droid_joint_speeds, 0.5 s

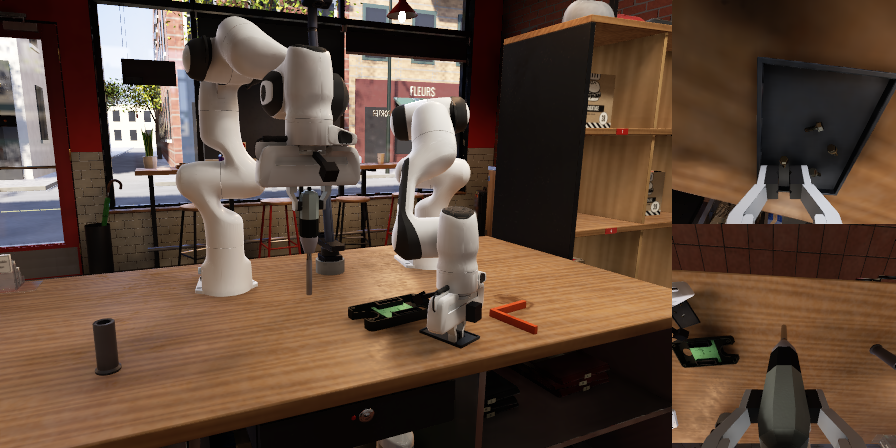R joints -12 0 21 119 -1 61 7, 598 -272 330, 0 -2 -100, 5 -100 2, 33. L joints 40 44 -12 106 13 30 46, 622 64 17, 3 1 -100, -44 90 0, 9. Camera 1410 -541 451, -91 36 -18, 37 93 0

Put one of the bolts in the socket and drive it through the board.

[0.00, 0.00, 0.00, 0.00, 0.00, 0.00, 0.00, 1.00, 0.00, 0.00, 0.00, 0.00, 0.00, 0.00, 0.00, 0.93]
